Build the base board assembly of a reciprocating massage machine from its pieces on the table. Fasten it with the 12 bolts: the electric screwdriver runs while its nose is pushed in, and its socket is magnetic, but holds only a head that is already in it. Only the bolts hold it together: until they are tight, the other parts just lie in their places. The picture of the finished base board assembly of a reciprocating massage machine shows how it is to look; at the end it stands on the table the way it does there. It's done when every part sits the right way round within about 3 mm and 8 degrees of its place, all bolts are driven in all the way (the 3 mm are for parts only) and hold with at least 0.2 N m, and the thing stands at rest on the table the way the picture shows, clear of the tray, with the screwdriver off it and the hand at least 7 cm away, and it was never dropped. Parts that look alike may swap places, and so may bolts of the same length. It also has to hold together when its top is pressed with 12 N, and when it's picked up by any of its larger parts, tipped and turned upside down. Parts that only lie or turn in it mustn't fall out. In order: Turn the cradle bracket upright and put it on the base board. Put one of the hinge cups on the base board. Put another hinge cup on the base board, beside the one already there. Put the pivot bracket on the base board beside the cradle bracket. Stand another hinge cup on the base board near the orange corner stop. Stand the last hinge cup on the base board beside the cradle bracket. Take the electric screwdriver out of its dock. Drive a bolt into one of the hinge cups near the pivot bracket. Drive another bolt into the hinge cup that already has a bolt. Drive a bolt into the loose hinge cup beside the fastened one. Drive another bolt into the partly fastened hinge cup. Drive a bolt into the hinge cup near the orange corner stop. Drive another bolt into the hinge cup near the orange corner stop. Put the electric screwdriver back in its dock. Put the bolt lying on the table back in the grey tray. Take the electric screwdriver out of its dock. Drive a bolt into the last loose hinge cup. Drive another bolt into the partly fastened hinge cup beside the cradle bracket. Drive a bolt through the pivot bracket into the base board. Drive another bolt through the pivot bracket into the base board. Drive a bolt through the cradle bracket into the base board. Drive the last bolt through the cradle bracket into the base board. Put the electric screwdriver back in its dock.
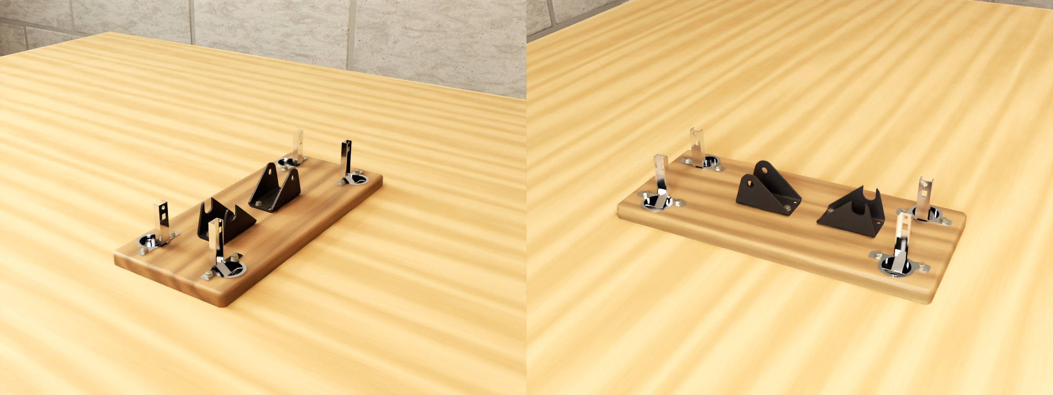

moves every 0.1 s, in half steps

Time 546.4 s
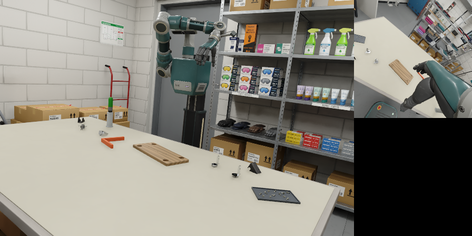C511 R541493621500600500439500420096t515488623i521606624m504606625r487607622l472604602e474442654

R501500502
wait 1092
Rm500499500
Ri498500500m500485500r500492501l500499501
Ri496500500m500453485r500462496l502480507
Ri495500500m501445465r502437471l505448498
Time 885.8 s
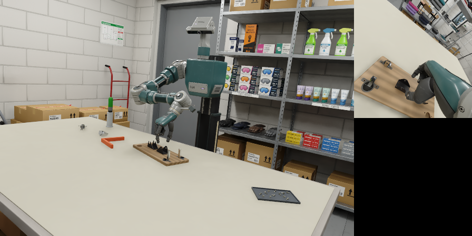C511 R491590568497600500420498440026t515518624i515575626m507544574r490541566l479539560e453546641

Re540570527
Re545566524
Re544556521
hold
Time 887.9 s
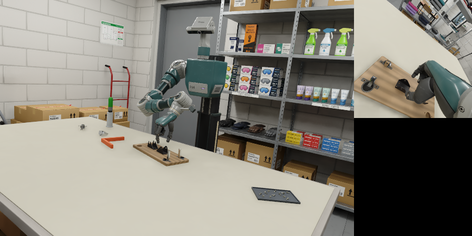C511 R491590568497600500420498440026t515518624i515575626m507544574r490541566l479539560e462561647

R494492507501496502500t501501500i500499499
R480490519500486500500
R462490533500476500500t500501500
R446494547500466500500t500503500i500497500
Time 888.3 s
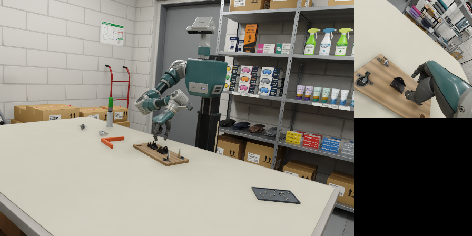C511 R486588572496600500427497432025t515519624i515574625m507544574r490541566l479539560e456560653

R438496554500460500500t500507499i500493499m500500498r500500498l500500498
R434498559500458500500t501511498i501489498m500500497r500500497l500500497
R434498559501458497500t501513498i501488498m500500497r500500497
R435498558501458497500t499497501i499504501m500500502r500500501l500500502
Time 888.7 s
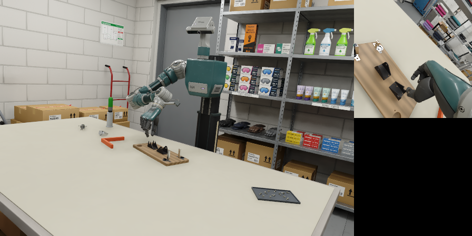C511 R472588585497600499451498413010t516529623i516564623m507544572r490541564l479539557e440556675

R437498557500458500500i499507502m500500502l500500502
R437498557500458500500e452440607
R435500558501458497500t500498500i500501500r500500501l500500501
R434500559501458497500
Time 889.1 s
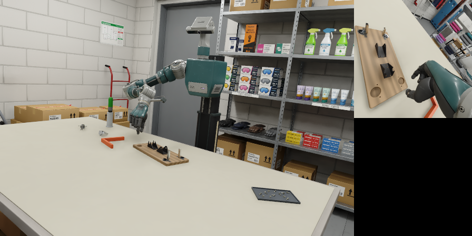C511 R457588597497600499482499402019t515523624i515571625m507544574r490541566l479539559e429543698

R432500559500458500500i499500500
R434500559500458500500t500504500i500499500
R434500559502458499500t501508499i501495499m500500499r500500498l500500498
R433500557502456499500t501512498i502490498m500500497r500500497
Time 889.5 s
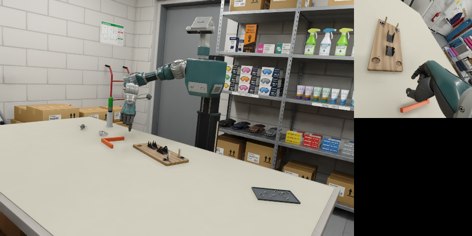C511 R442588610498600499513500401014t515527624i515569625m507544574r490540566l479539560e426530715

R433500557500456500500t501512497i501488497l501500497
R435498556499458498500t500506499i500494499m500500497r500500497l501500497
R435498556499458498500t499492502i498507502m499500503r500500503l500500502
R435498556500456500500i499508503m499500502r500500502l500500502
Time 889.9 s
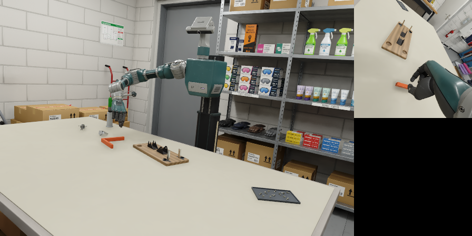C511 R427588622499600499544499410002t516535623i516561624m507544571r490540563l479539557e427524722

R435498556502456499500t499493502i499505502
R437500555502456499500m500500501r500500501l500500501
R437500557502456499500i500499500
R442504553502462499500
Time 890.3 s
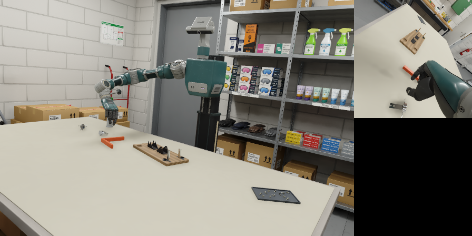C511 R412588635500600499570499429012t515528625i515566626m506543573r490540566l479539559e427524722

R452510544500470500500m500500501
R468514531501478502500
R482516519
R492510508
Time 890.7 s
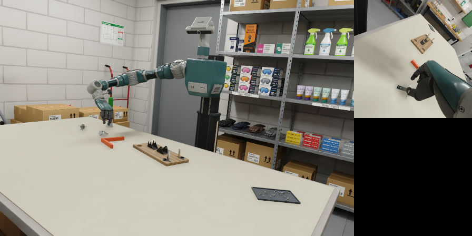C511 R404591642500600499581499441012t515528625i515566626m506543574r490540566l479539559e426526719

hold
R503500501
hold
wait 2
R504498500500498500500
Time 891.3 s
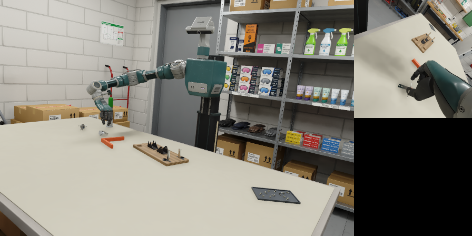C511 R403591643500600499581500441012t515528625i515566626m506543574r490540566l479539559e426526719

hold
R502498499500500500500
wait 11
R503500501
R503508503
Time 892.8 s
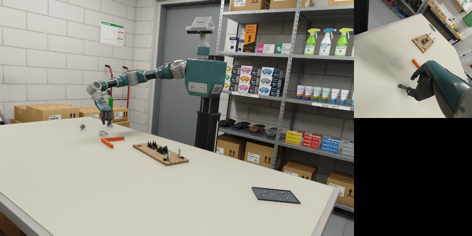C511 R403591643500600499581500442012t515528625i515566626m506543574r490540566l479539559e426526719

R503520503e498502494
R503532503
R503540503501500502500
R506542504
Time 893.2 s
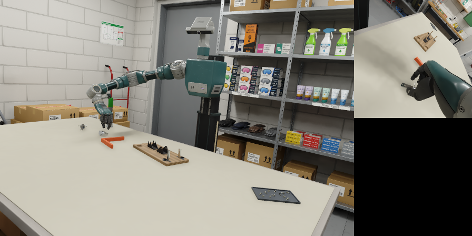C511 R404598643500600500581500442012t515528625i515566626m506543574r490540566l479539559e426528718

R503536503
R503528501
R502520499
R503510501
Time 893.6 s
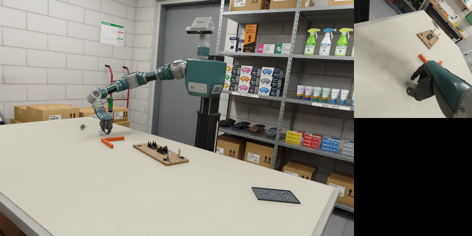C511 R404605643500600500581500442012t515528625i515566626m506543574r490540566l479539559e427530716

R503504501
hold
hold
R503500501
Ri499499500
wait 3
R502500499
hold
Rt500505500i500495500
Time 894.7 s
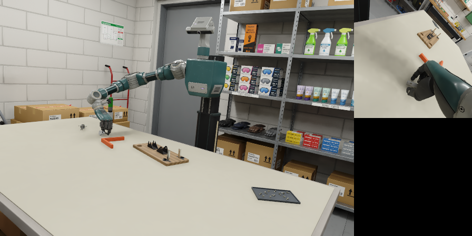C511 R404606643500600500581500442011t515528625i515565626m506543574r490540566l479539559e427531716

R503502501t500506500i501494500
Rt500506500i501493500
Rt500505500i501492500
Rt500505500i501491499
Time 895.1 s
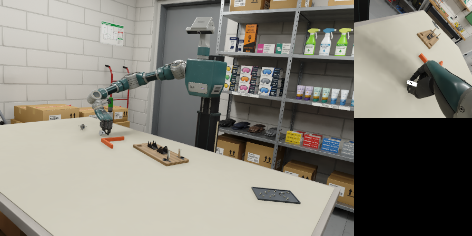C511 R404605643500600499581500442003t515534625i515562627m506543574r490540566l479539559e427531716

Rt500505500i501490499
Rt500502500
Rt500503499i501493498m500500499r500500499l500500499
Rm500500498
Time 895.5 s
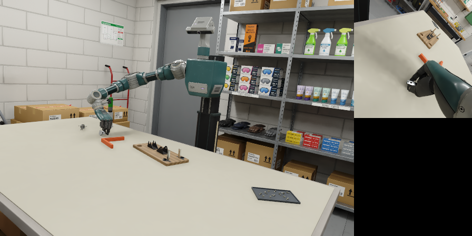C511 R404605643500600499581500442001t515535625i515559627m506543574r490540566l479539559e427531716

Rr500500498l500500498
Rm500500498
hold
hold
Rm500500499
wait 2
Rt501502499i501496499
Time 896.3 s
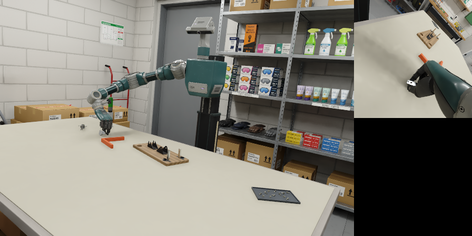C511 R404605643500600499581500442001t515535625i516559627m506544571r490540564l479539557e427531716

Rt500501500i500499500
Rt500499500i500501500
Rt500499500i500502500
Rt500498500i500502500
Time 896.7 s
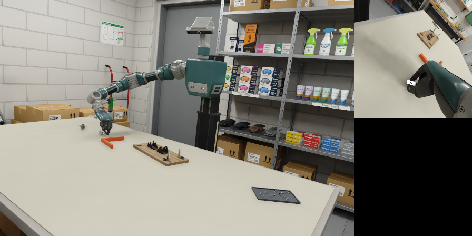C511 R404605643500600499581500442002t515534625i515560627m506544571r490540564l479539557e427531716

Rt500497500i500503500
Rt500498500
hold
Rt500499500i499505500
